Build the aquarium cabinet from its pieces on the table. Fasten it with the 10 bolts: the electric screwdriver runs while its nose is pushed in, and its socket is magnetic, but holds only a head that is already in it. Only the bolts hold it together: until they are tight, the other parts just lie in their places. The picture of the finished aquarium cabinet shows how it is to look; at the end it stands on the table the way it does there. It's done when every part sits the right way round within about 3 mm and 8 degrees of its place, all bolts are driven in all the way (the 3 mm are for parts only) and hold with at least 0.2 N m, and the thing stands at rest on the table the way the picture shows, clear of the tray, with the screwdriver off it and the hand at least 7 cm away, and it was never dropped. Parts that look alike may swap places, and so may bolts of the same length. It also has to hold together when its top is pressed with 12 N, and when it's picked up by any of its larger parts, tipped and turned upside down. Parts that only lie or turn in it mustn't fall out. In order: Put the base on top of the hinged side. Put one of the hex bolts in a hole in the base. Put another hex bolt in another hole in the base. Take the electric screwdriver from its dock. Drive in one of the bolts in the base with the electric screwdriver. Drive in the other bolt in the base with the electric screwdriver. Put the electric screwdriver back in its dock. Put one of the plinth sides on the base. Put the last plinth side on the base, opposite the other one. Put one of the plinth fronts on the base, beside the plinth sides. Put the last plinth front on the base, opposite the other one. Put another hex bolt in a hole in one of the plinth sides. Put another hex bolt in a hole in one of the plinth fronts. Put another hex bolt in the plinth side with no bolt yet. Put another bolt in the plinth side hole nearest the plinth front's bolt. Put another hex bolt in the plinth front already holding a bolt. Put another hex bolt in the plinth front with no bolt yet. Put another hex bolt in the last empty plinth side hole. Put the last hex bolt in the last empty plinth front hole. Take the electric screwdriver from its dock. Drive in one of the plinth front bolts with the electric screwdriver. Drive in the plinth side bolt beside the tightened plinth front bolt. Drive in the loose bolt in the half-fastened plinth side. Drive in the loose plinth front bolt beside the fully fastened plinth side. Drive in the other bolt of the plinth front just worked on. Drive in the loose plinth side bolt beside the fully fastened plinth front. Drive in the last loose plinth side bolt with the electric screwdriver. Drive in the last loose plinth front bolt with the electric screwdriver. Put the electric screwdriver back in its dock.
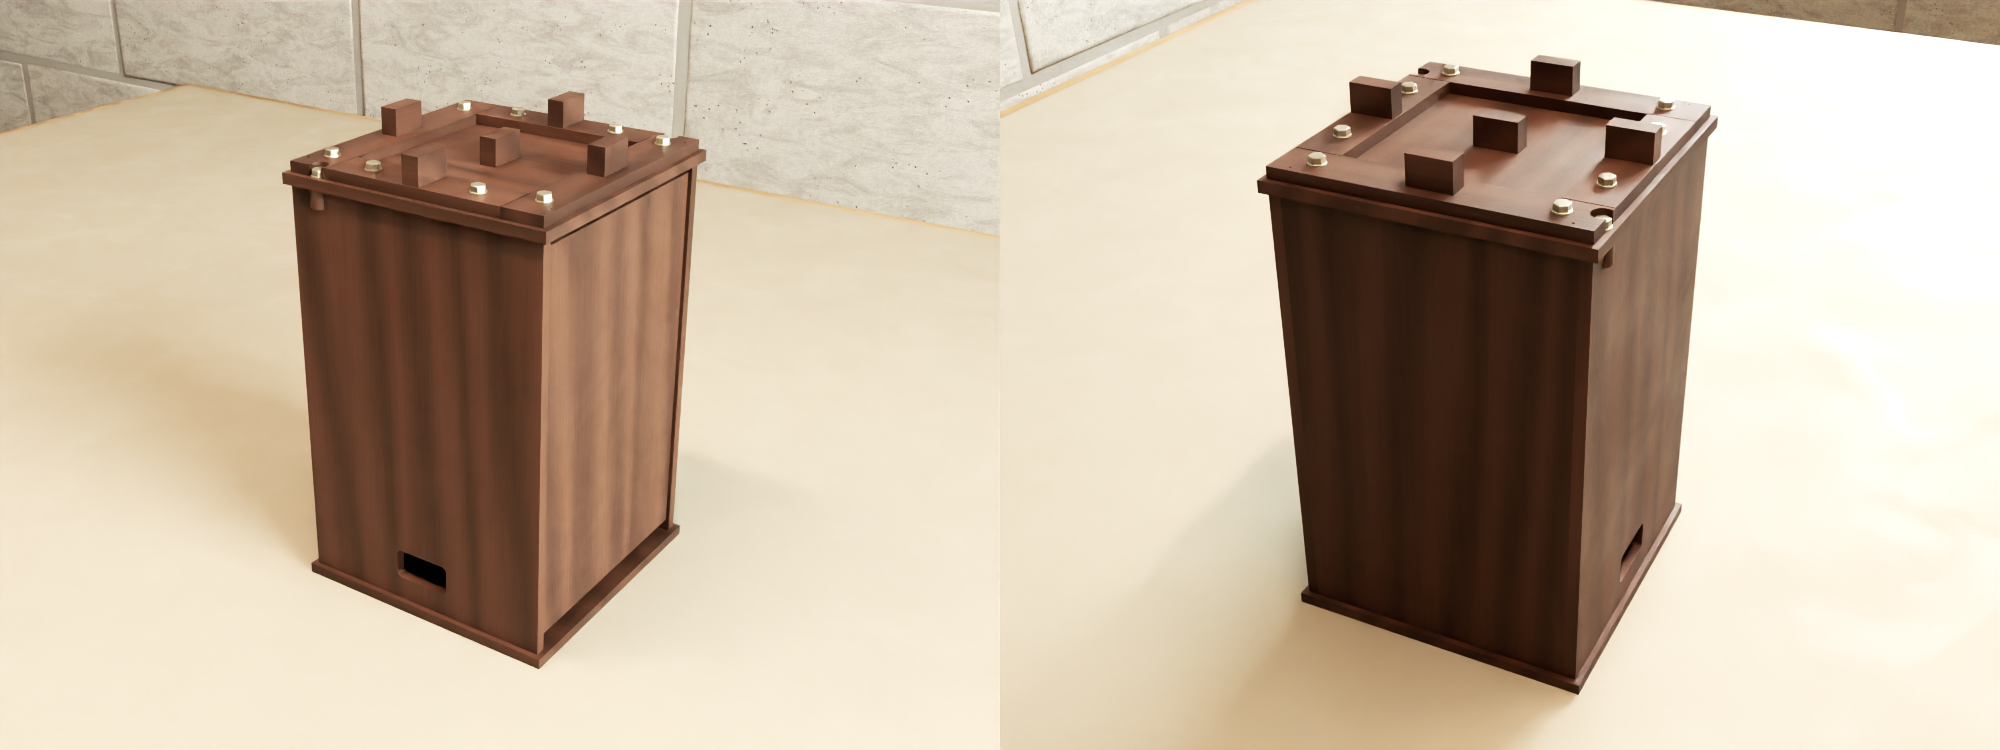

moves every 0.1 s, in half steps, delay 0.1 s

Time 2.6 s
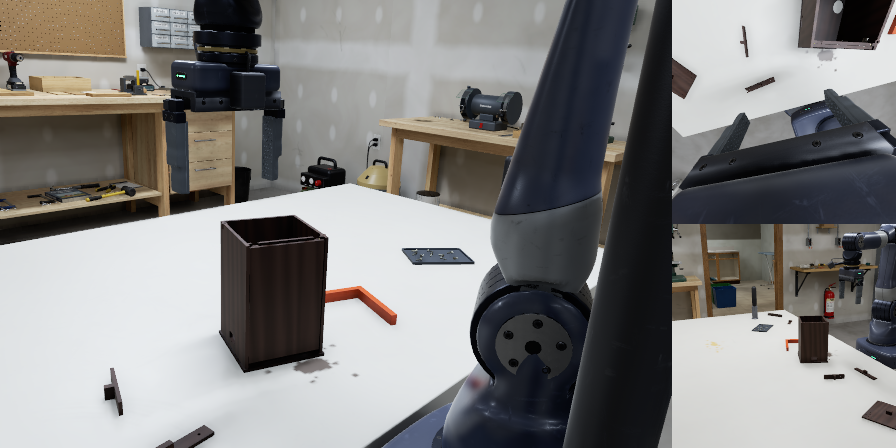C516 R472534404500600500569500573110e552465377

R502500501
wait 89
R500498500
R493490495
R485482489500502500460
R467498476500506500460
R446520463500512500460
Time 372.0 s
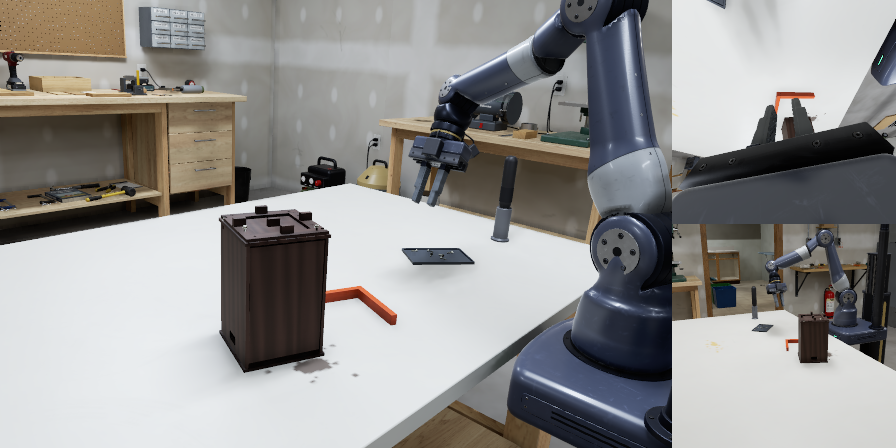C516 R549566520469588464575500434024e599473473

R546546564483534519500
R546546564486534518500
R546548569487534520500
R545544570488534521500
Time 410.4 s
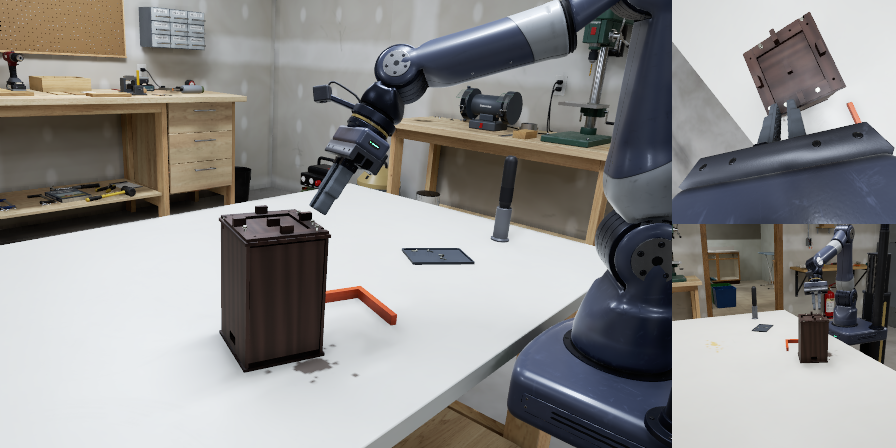C516 R496551447452584476469509594012e600467445

hold
hold
hold
hold
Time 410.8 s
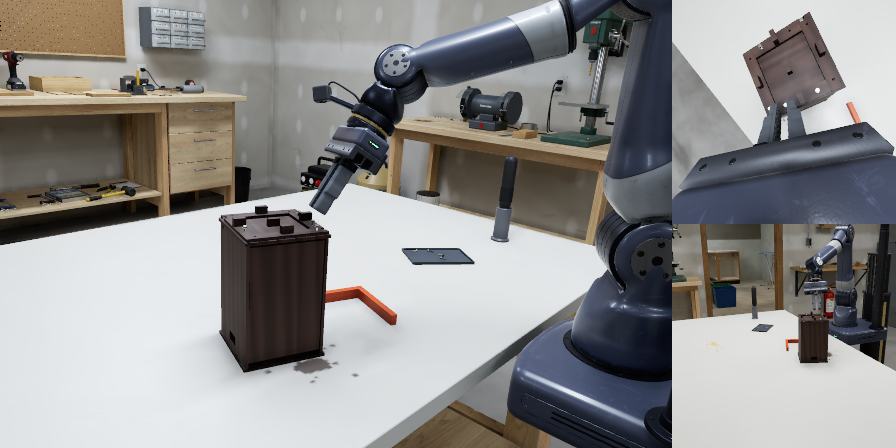C516 R496551447452584476469509594012e600467445

hold
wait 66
R502498501
R506488507500502500500
R510478517501506498512
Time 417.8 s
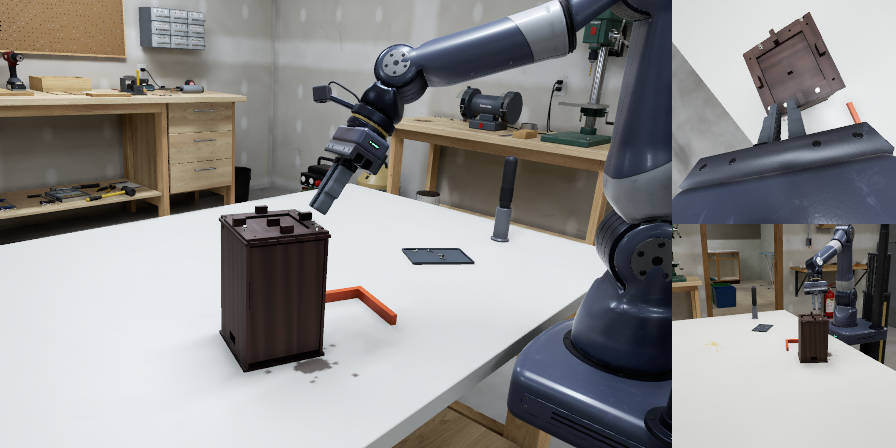C516 R496551447452584476469509595012e600467445

R519486537503518493500
R530502555504532486500
R538514567504542482500
R539520570502548481500
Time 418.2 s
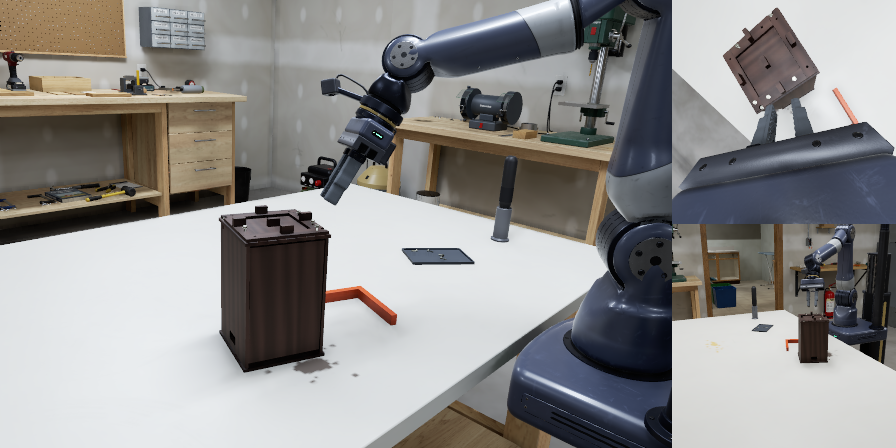C516 R501550456454588486486509599024e603466444

R536524566501550478500
R533526563499550478500
R532524562496552479500
R530522559495552478500
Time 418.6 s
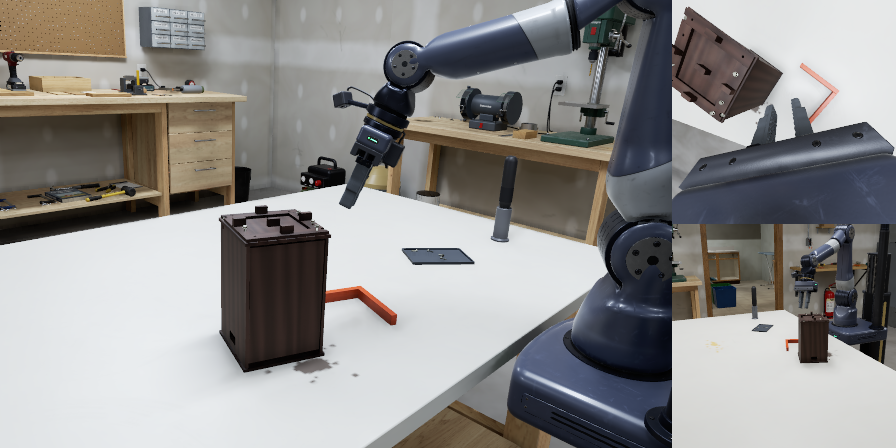C516 R509555470466594500524509597024e603466445

R531524558492552479500
R529524552491552481500
R529524552489554480500
R527522552487552481500
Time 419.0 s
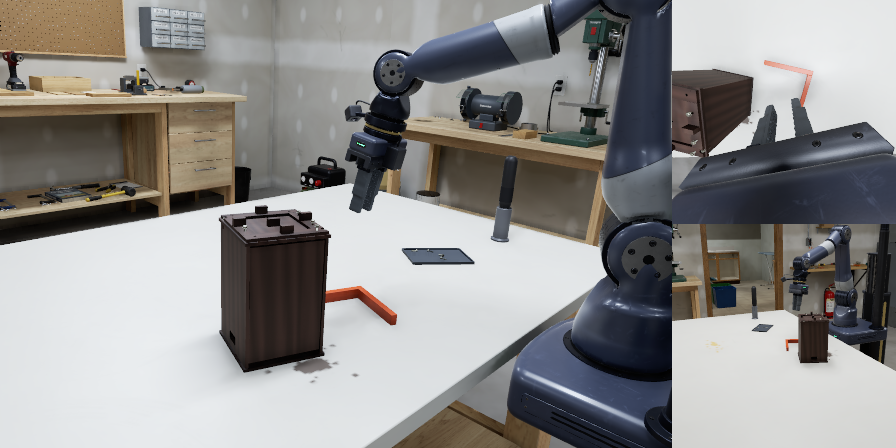C516 R515560482482598504561508579024e597468449

R528522550483552484500
R526522549482552486500
R526522549482552487500
R527522547481552489500
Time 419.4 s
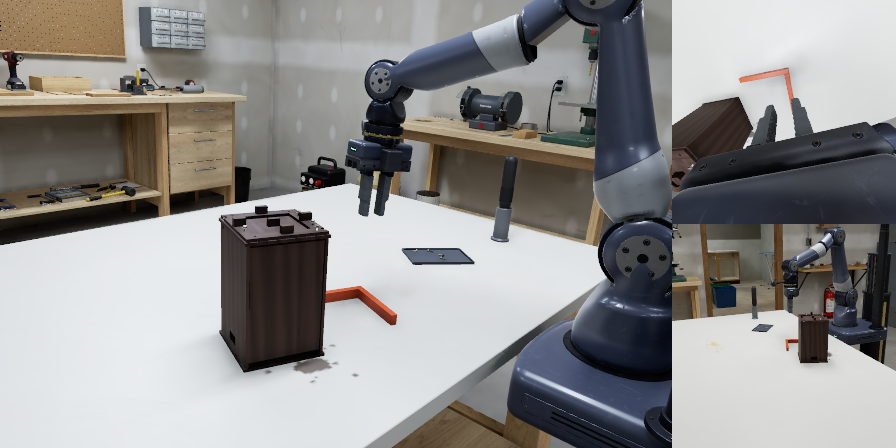C516 R521565493494600496587507548024e591470456

R526520549480552491500
R526518551479554493500
R526518551478552495500
R526518549477552497500
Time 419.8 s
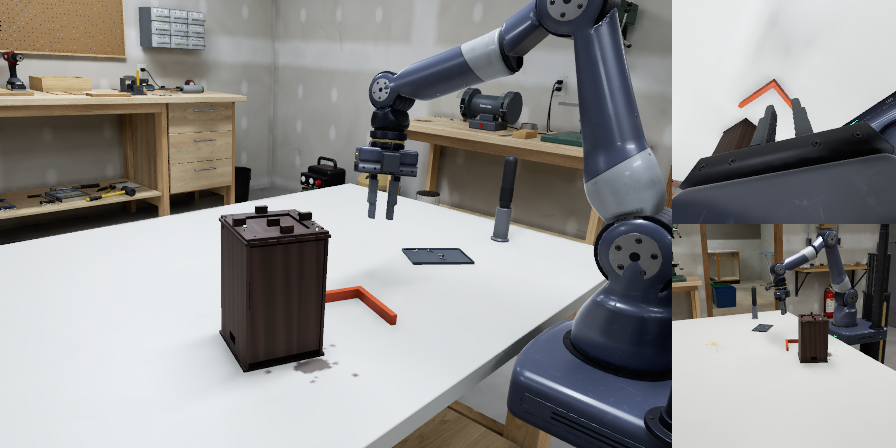C516 R526570504496598482599505509024e587474465

R526520549478552499500
R526520551477552503500
R524522550478552505500
R526524549480552506500
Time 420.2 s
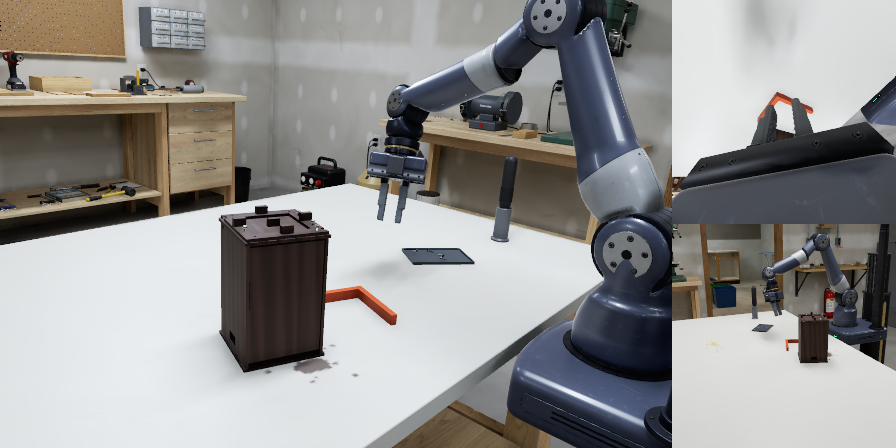C516 R531574515486594468595504470024e586477475

R527524547481552509500
R529522548480552511500
R528522550481552513500
R527522553483552514500
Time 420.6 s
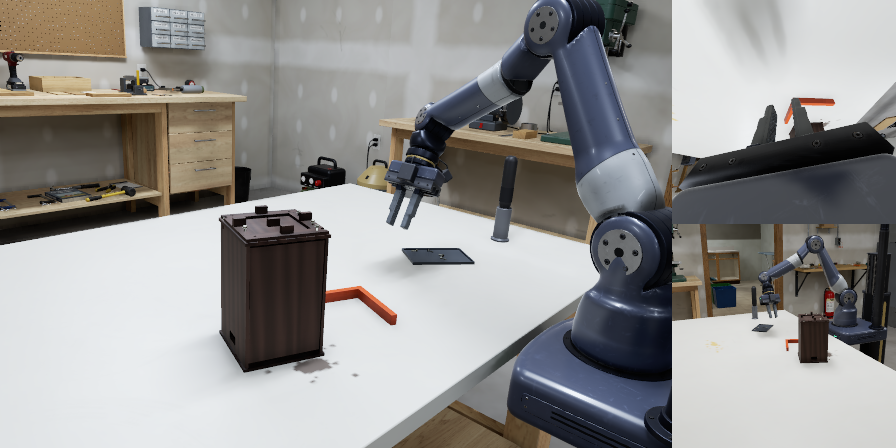C516 R537580525466587463576502435024e590481485

R527522553486552516500
R529522552487552518500
R531522553489552519500
R530524555491552520500
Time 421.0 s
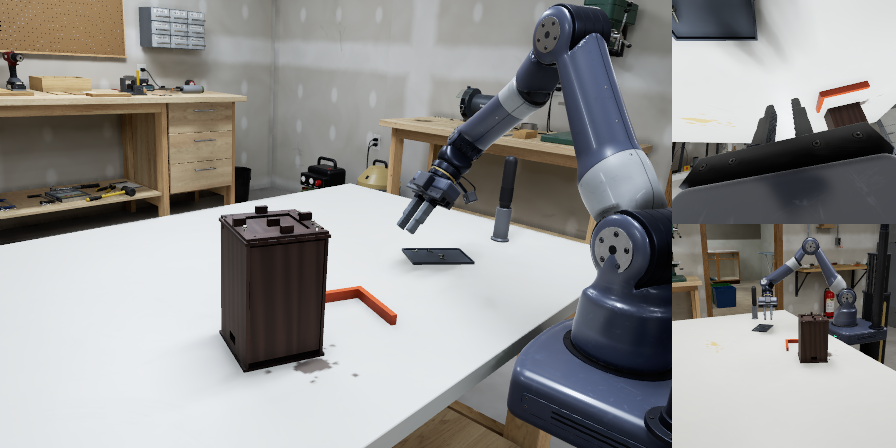C516 R543585537443577472545501411024e597483492

R532526560493552521500
R532526560495550522500
R533528563497550523500
R532530562500546520500
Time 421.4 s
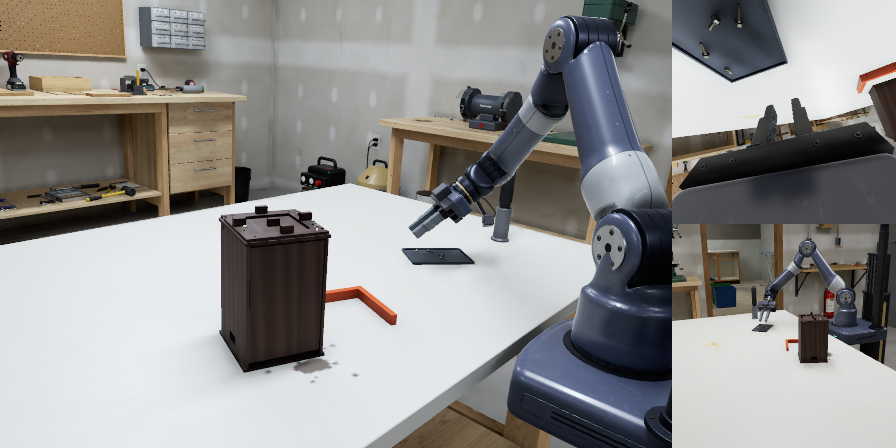C516 R550590550424565494508500400024e604487499

R529530559501540518500
R524528550502534514500
R513528534502522510500
R504524521500512504500
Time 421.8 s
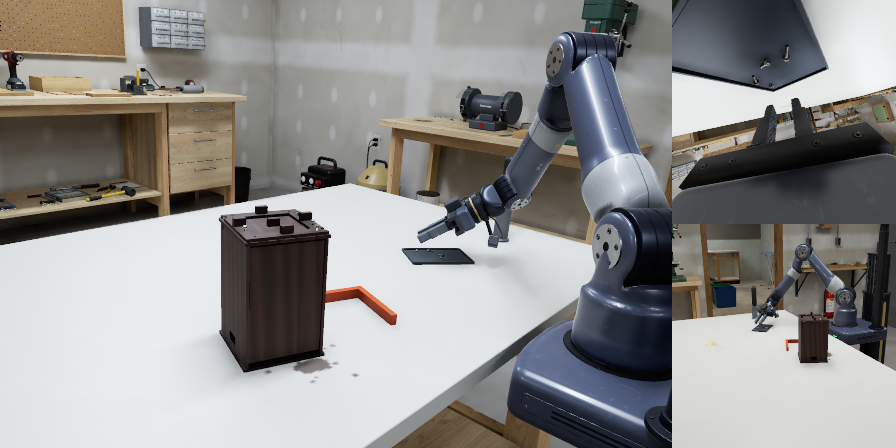C516 R555597562418555516480500402024e608493506

R500514511
hold
hold
hold
hold
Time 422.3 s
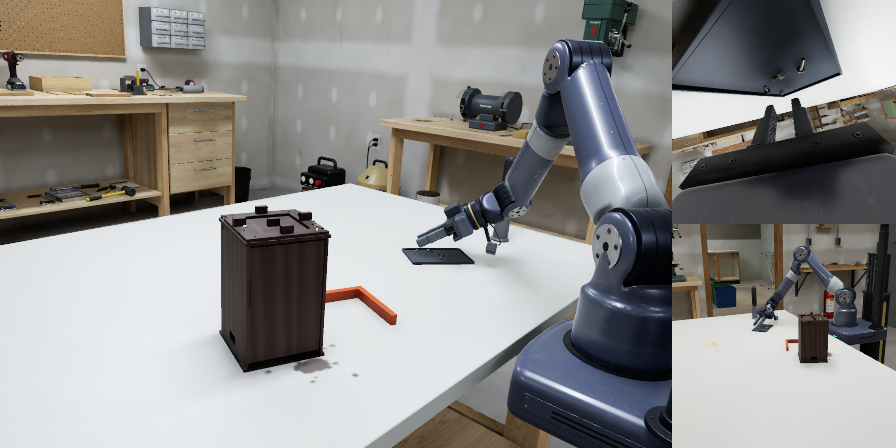C516 R555600564418554519477499403024e608496509

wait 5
R498500499502500501486
R498504499502498501500
R496508498
R496510498500498500500
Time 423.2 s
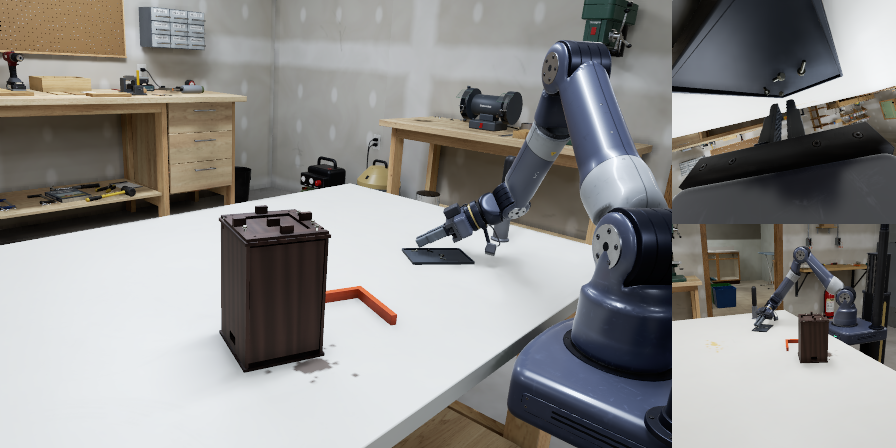C516 R555600564418554518478500402010e608496509

R495510498
R496508500
R496508500501498498500
R496508498
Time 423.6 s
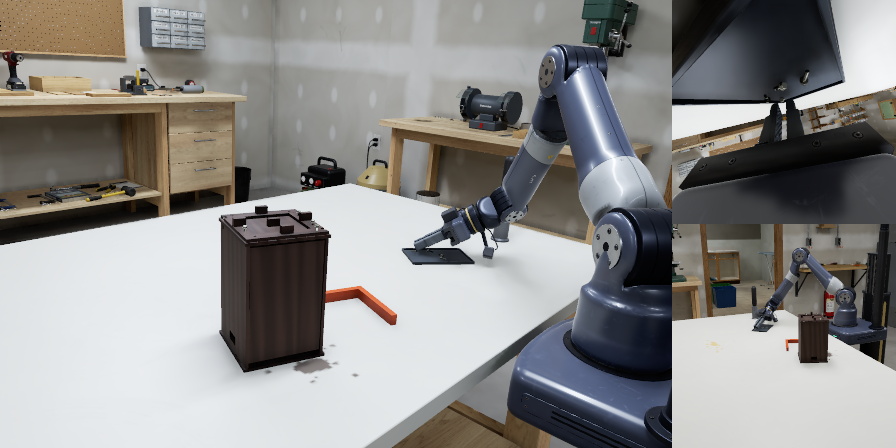C516 R554603564418554518479500402010e607498510

R498506499500500500500
R498504499
R498502499
hold
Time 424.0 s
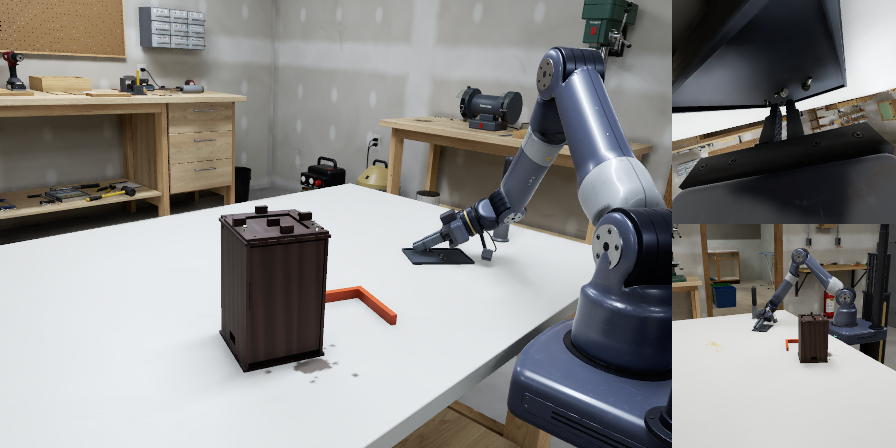C516 R553604564418554518479500402009e607499511

R500500500500500500490
hold
hold
hold
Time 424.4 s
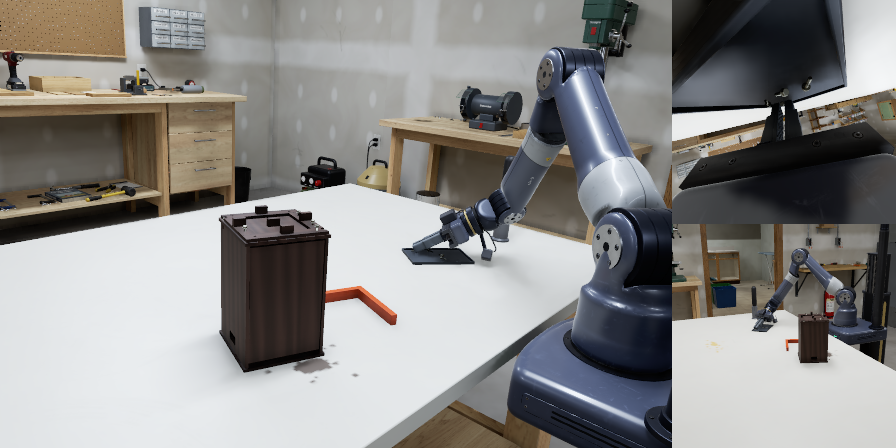C516 R553604564418554517479500402006e607499511

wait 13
R501500498
hold
hold
hold
R501496498
R501484498
R496468494
R485454474500494496500
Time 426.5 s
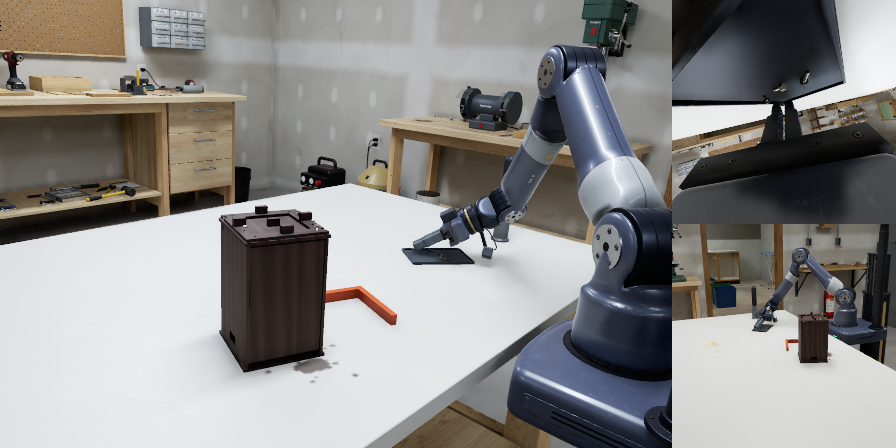C516 R553602564418554518479500402006e607498511

R475446454500486491500
R465444436499480487500
R458446427498474484500
R457448424500472480500
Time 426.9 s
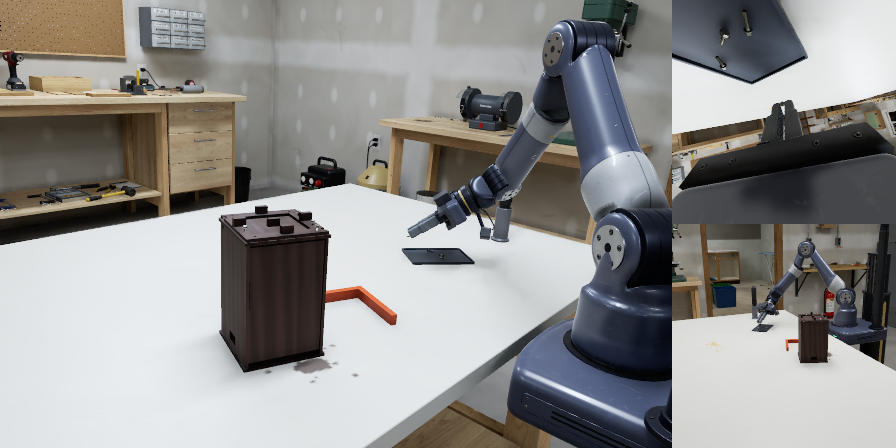C516 R547591553421561509490501400006e604488501

R459452425501470478500
R459454425501468478500
R460454428503468477500
R463454427505466478500
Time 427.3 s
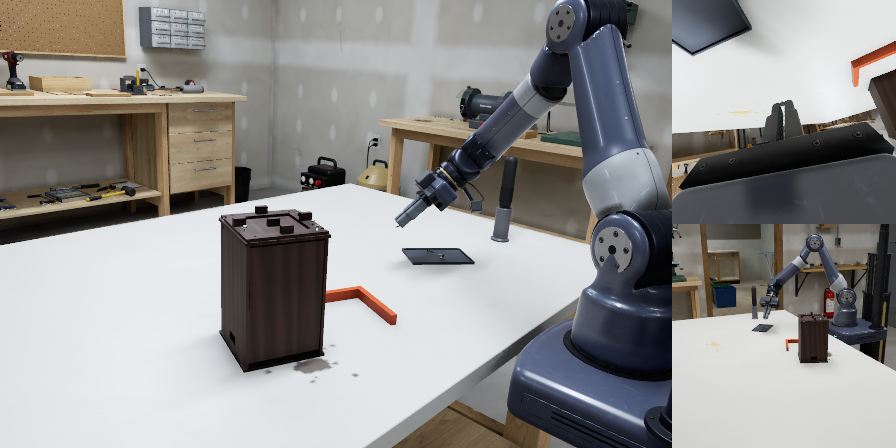C516 R538581537432573492513502401006e600479487

R463454427507466479500
R462454428508466477500
R460456428510464478500
R457456429512462479500
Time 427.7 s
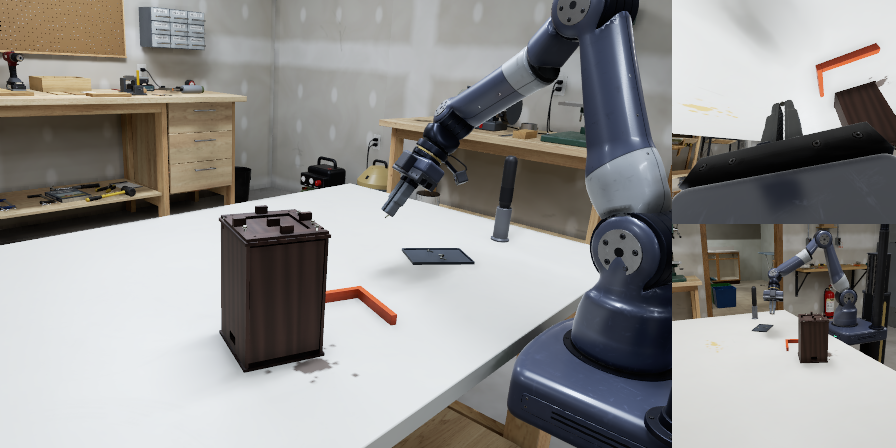C516 R529571521449584482538503408006e597474474

R458458433513464480500
R459458434515464480500
R462456433516464483500
R465456432518464484500
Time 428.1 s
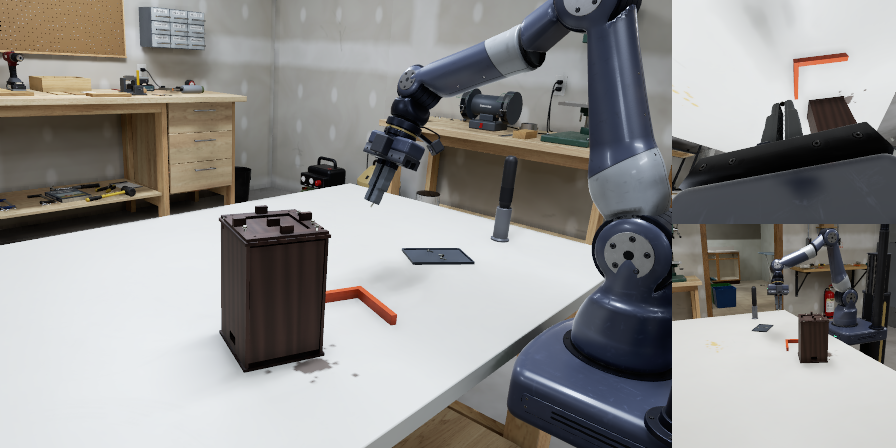C516 R520562506468593481563505422006e593472465

R463458431520464485500
R461462430519464487500
R462466428521464487500
R463470427522462490500
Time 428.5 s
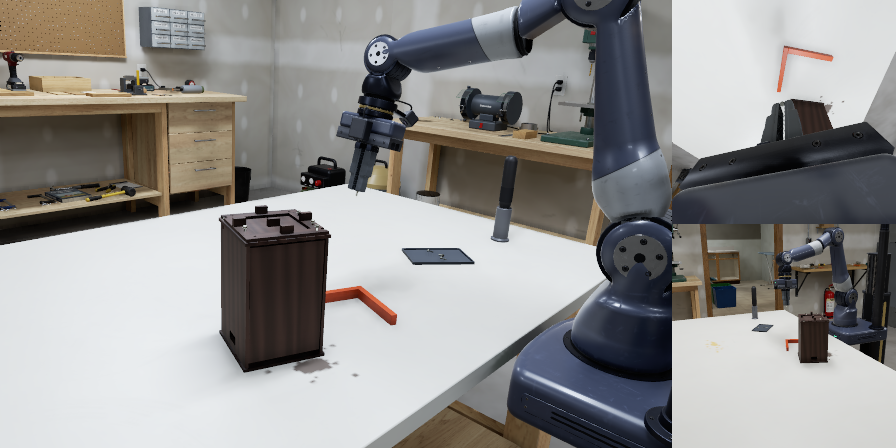C516 R512553492483598488582507442006e591471457

R462474424522462490500
R463482427521466492500
R462486424522466495500
R459488420521464496500
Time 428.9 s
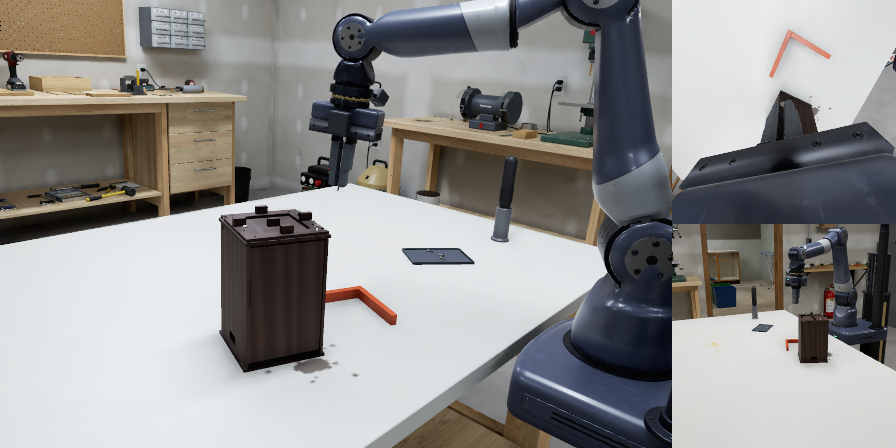C516 R503548475492600502594508468006e587471451

R457490420522464499500
R456494417522466499500
R457496420522468501500
R452500420521468503500
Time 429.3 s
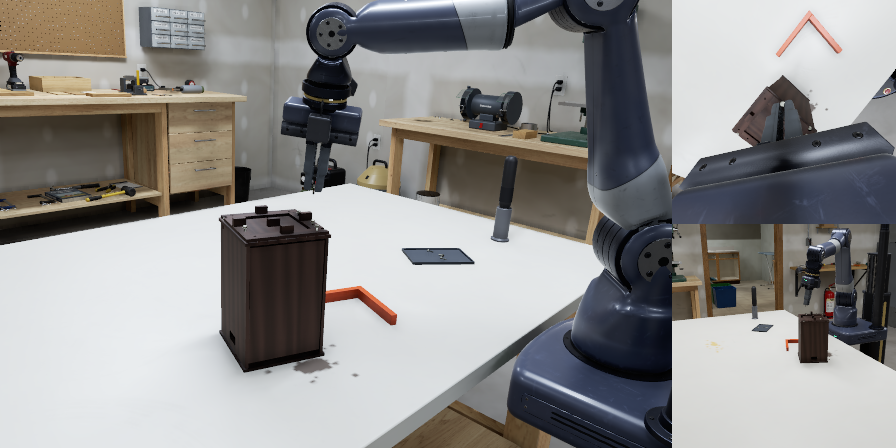C516 R493547457491598517599510496006e582472444

R452502420518470504500
R455502419518472504500
R457504420517472505500
R464506429513476506500
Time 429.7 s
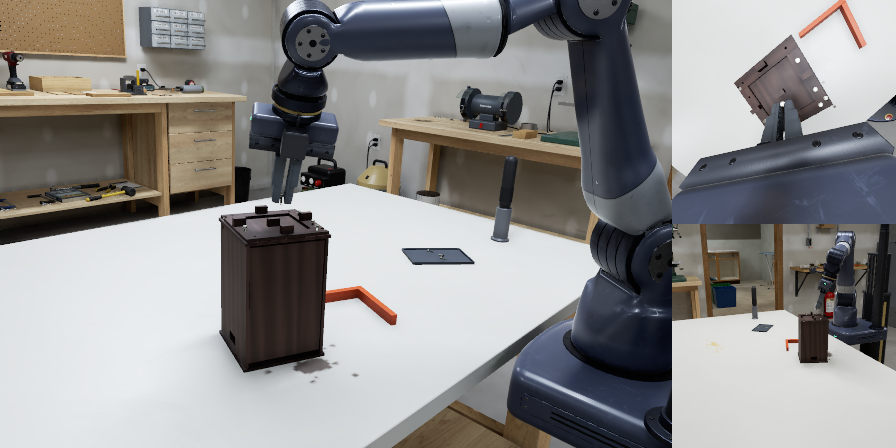C516 R483547440484594529598510519006e575475436

R471510443509482504500
R481516463505490502500
R490518478504496502500
R497510492
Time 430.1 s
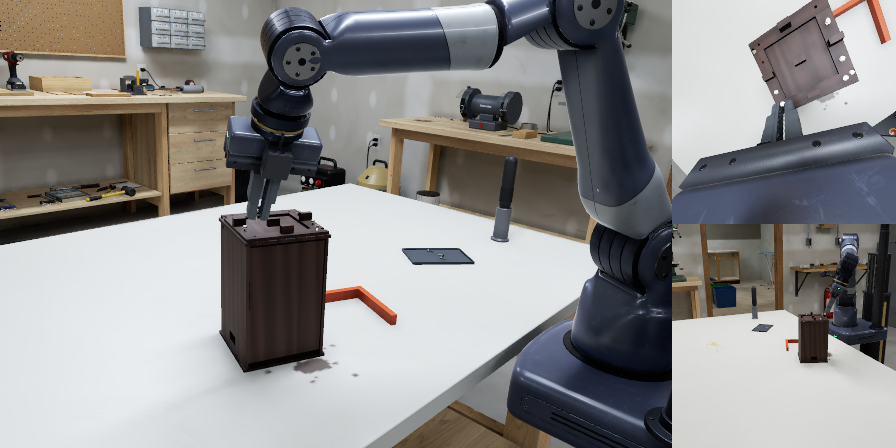C516 R477550429479592533594511531006e570479430

hold
hold
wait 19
R502502501
R504508500
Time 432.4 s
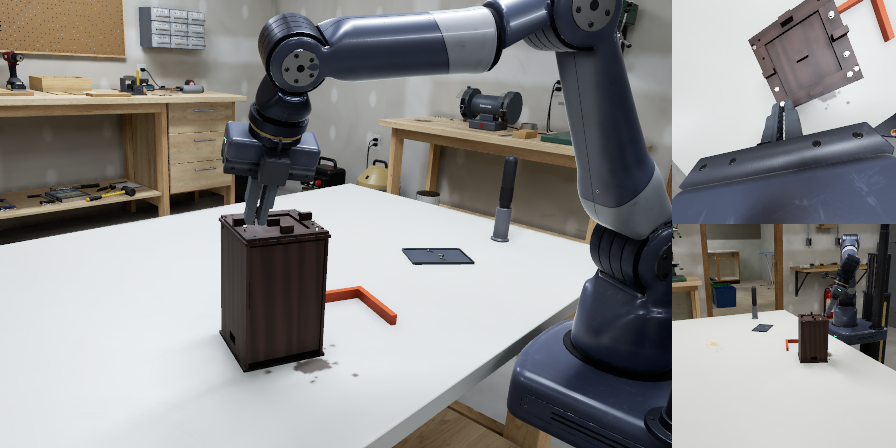C516 R476551428478592533594511531006e569479429

R504510500
R504510500
R503510499
R503508499
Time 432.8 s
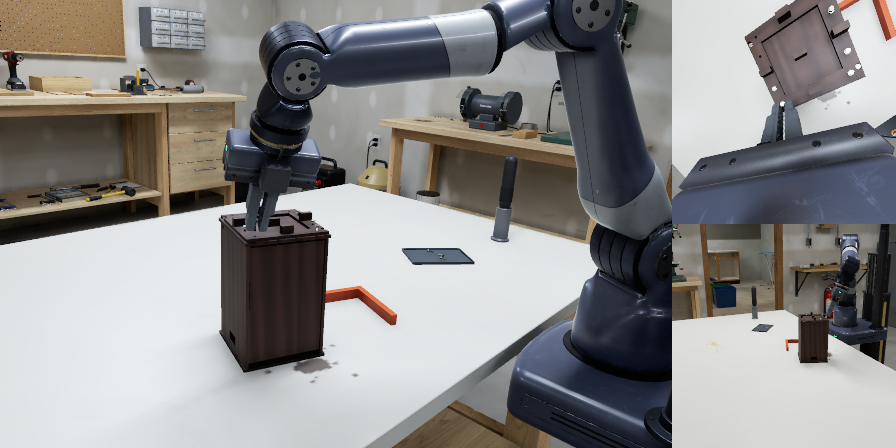C516 R477554428478592533594511531006e569479429

R502506501
R502504501
R502502501
R502502501
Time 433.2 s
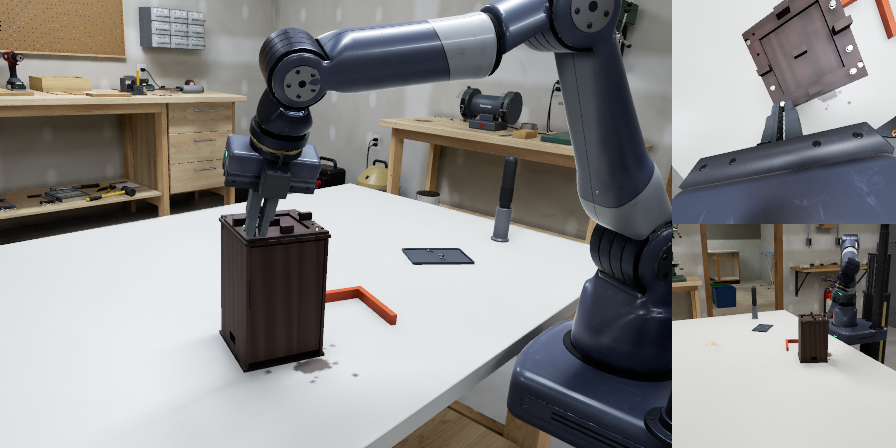C516 R477555428478592533594511531006e569479429

R502502501
R502504501
R502504501
hold
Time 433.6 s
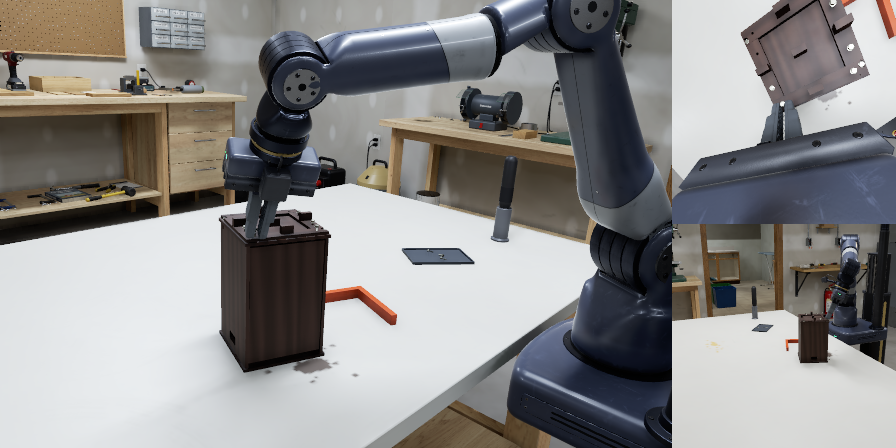C516 R477556428478592533594511531006e569480429

hold
hold
hold
hold
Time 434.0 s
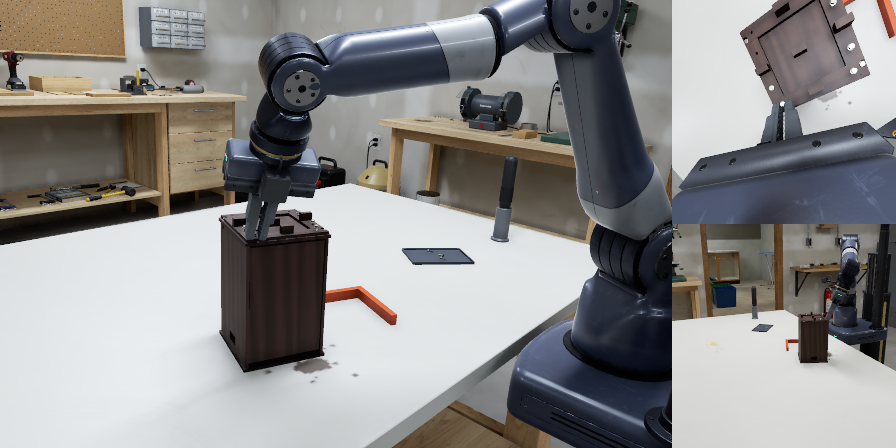C516 R477556428478592533594511531006e569480429

hold
R502498501500498500514
R502498501500498500506
R502498501500500500500
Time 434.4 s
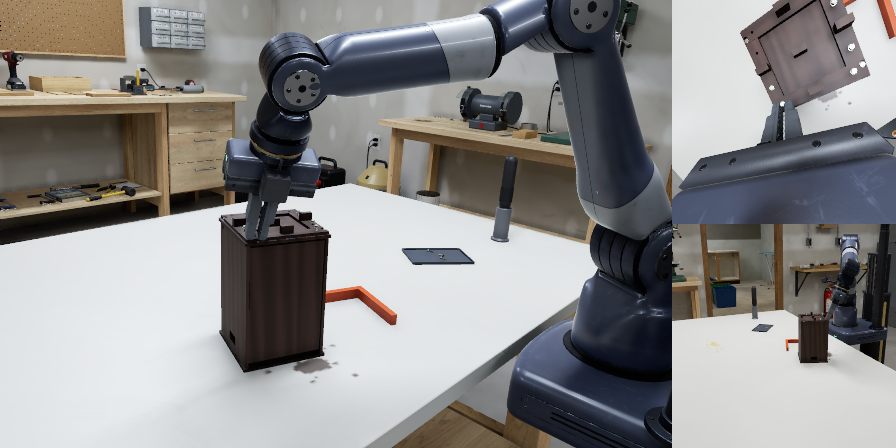C516 R477556428478592533594511532006e569480429

hold
hold
hold
hold
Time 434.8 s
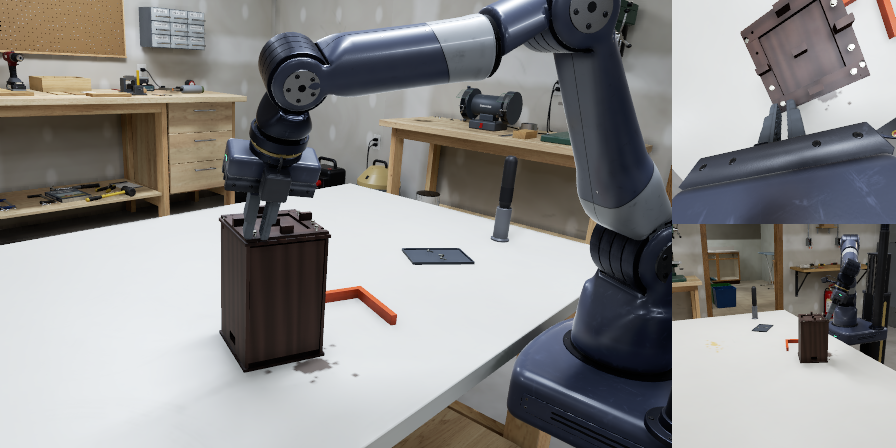C516 R477556428478592533594511531012e569480429

hold
hold
hold
R502496501
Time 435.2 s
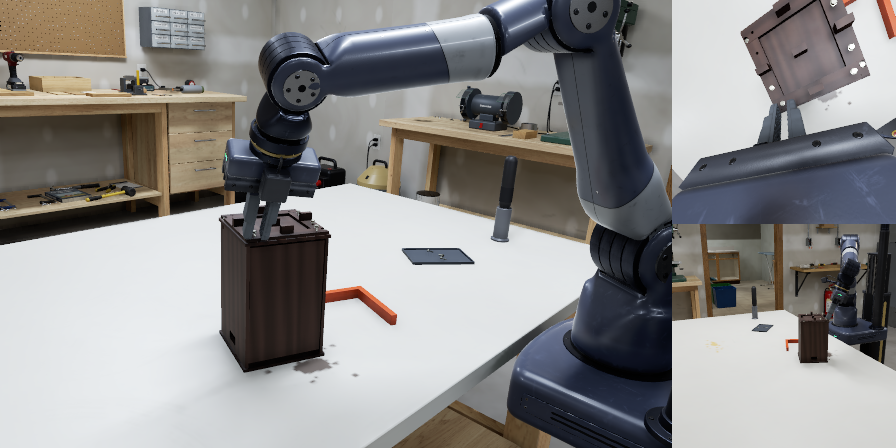C516 R477556428478592533594511531012e569480429

R502492501
R502484501
R502476501
R502476501
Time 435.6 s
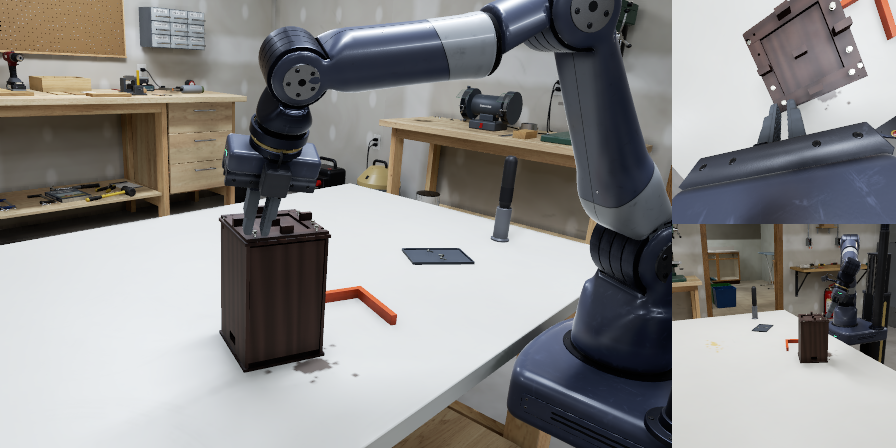C516 R477554428478592533594511531012e569479429

hold
hold
hold
hold
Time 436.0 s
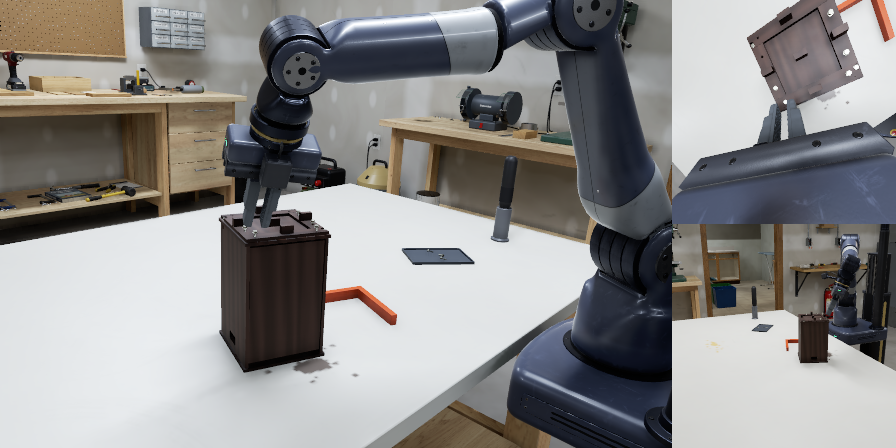C516 R477552428478592533594511531012e570479429

hold
hold
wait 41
R505490504
R510476511498500499500
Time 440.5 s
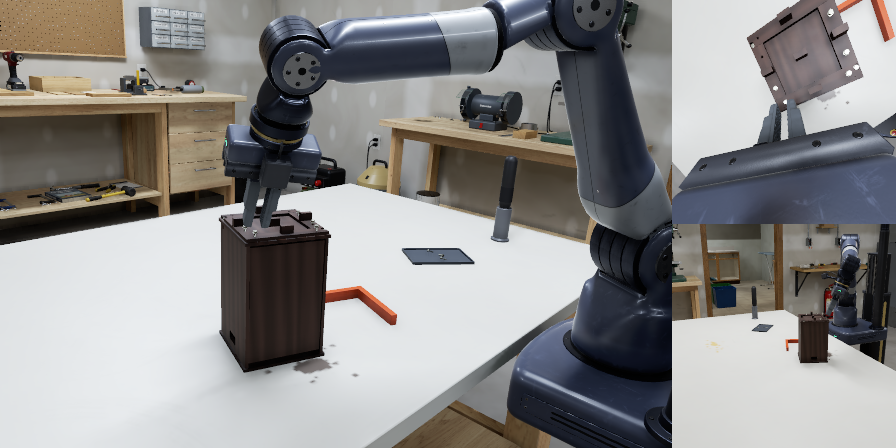C516 R477552428478592533594511531012e570479429

R523468528496498498512
R536474553491494496500
R547484571487490494500
R556490582485488494500
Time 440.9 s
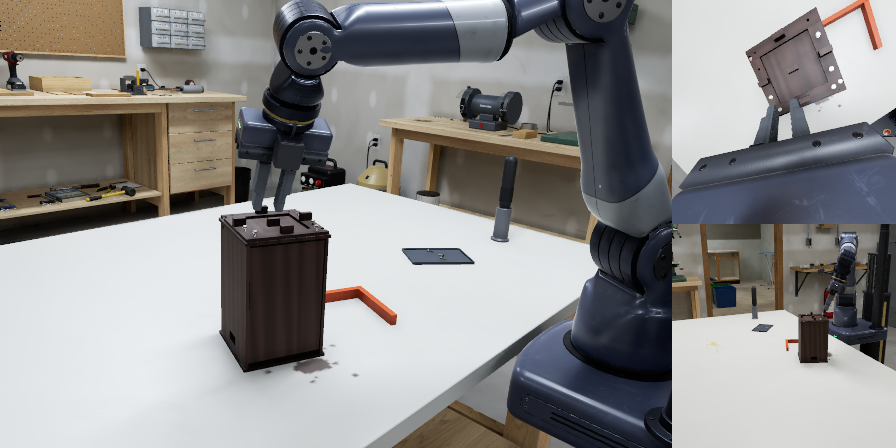C516 R481547434479593530594510533023e575476433

R559494585484486493500
R559496585482484492500
R561500584481484489500
R561500580482484487500
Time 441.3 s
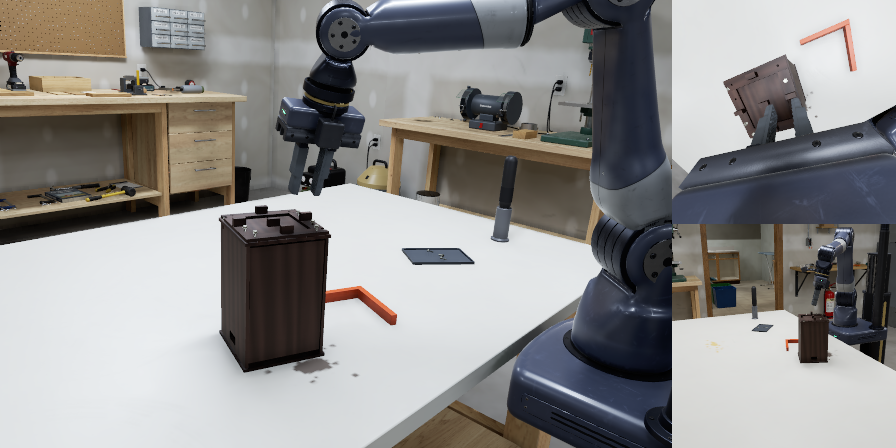C516 R493546452482597516590510542024e587470442

R558504581480484487500
R559508585480482487500
R558514587480480485500
R558520581481480483500
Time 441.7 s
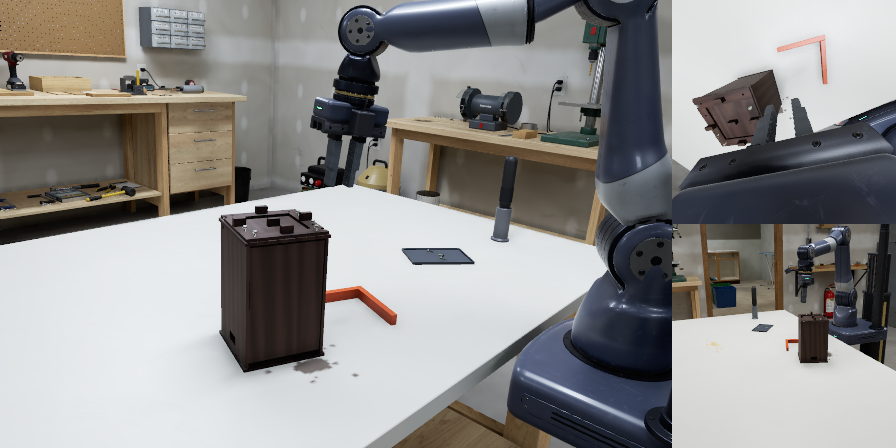C516 R506547470490599499585509552024e591469448

R561526580480480480500
R563534580480480480500
R559538579482480481500
R556542575483478479500
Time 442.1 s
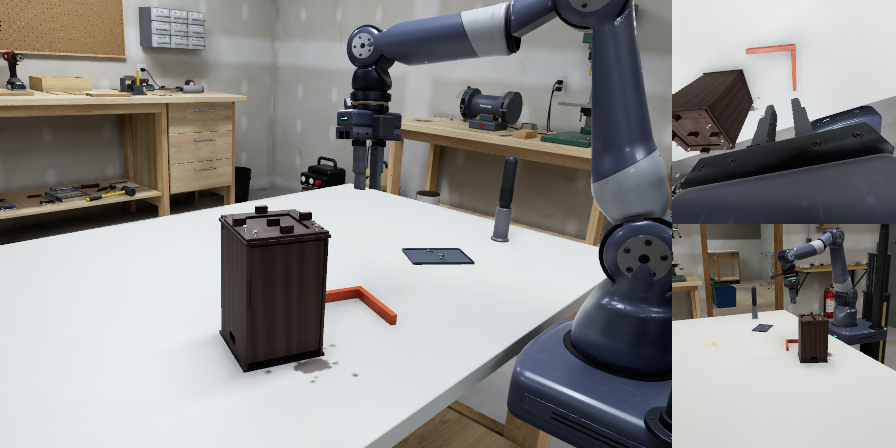C516 R519552487505598483578507563024e587472457

R553546574484478477500
R554550574484478477500
R554550574484478477500
R555550573486478476500
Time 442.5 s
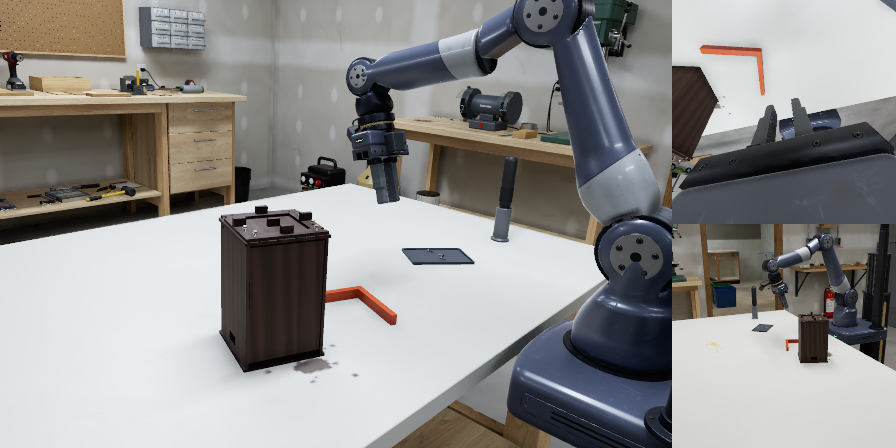C516 R530562503523593472567505574024e579479471

R554552574487478475500
R553550572488478477500
R554552574488478477500
R556550575491480476500
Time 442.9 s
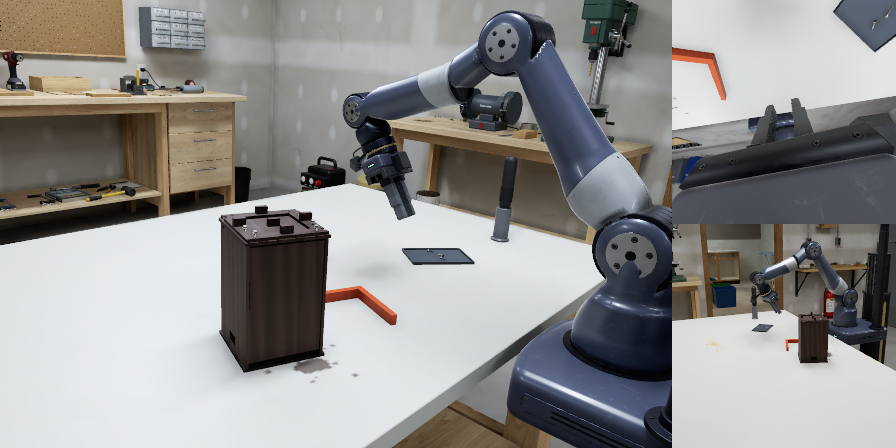C516 R542574519544584468555503583024e572490485

R554550574493480477500
R553548574494480480500
R553550574494482480500
R553552572496482481500
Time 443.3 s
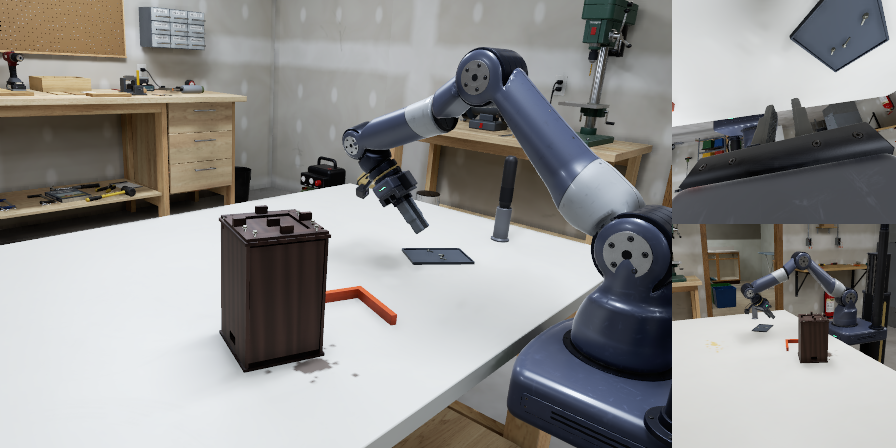C516 R553585536561573469543502590024e567504497

R550550564497484483500
R545544553497488488500
R535536540500492491500
R524530526501494494500
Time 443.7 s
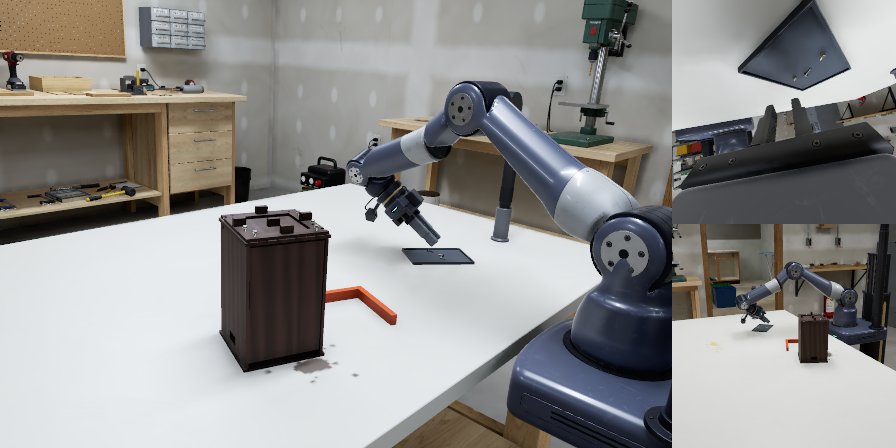C516 R564595550573563473533501594024e566517507

R514520513
hold
hold
hold
